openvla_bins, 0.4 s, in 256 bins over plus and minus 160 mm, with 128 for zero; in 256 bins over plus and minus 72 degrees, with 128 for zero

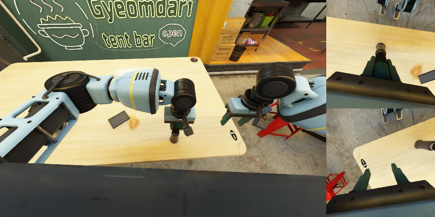R 279 56 440, 0 61 80, -100 -4 3, 60. L 60 83 487, 0 60 80, -100 -3 2, 31. Base. Camera 582, 0 -60 -80

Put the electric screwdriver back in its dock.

128 128 128 128 128 128 138 127 129 129 128 128 128 131 128 128 128
